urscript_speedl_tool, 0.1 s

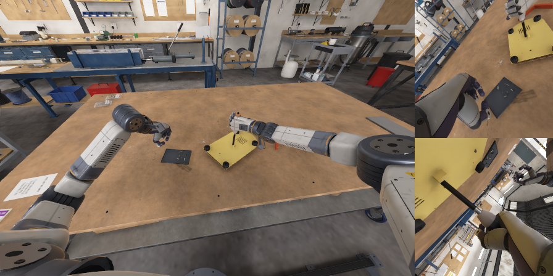R 137 410 623, -15 5 99, -98 12 -15, 0, tips 35 64 103, 20 38 68, 5 37 68, -9 33 64, -22 31 61. L -194 439 457, 0 100 0, -37 0 -93, 3, tips 17 -33 106, 18 -60 108, 6 -43 74, -10 -41 66, -21 -39 60. Base. Head 12 42. Camera 582, 0 67 74, 100 0 0

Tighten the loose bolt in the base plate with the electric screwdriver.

speedl(in_tool([0.009, 0.000, -0.002, 0.00, 0.00, 0.00]), a=5) # right
rq_move(255) # right
set_thumb([0.000, 0.000, 0.000]) # right
set_index([0.000, 0.000, 0.000]) # right
set_middle([0.000, 0.000, 0.000]) # right
set_ring([0.000, 0.000, 0.000]) # right
set_little([0.000, 0.000, 0.000]) # right
speedl(in_tool([0.000, 0.000, 0.000, 0.00, 0.00, 0.00]), a=5) # left
rq_move(246) # left
set_thumb([0.000, 0.000, 0.000]) # left
set_index([0.000, 0.000, 0.000]) # left
set_middle([0.000, 0.000, 0.000]) # left
set_ring([0.000, 0.000, 0.000]) # left
set_little([0.000, 0.000, 0.000]) # left
set_base([0.000, 0.000, 0.00])
set_head([0.00, 0.00])
